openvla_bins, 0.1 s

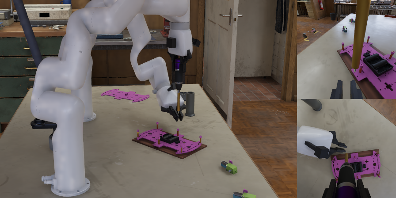R 123 -133 1784, 0 95 31, 63 24 -74, 31. L 124 67 1887, 33 64 -69, -93 11 -34, 12. Camera 709, 0 -95 -30

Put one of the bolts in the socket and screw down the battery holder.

122 133 122 128 104 117 54 128 128 128 128 128 128 0
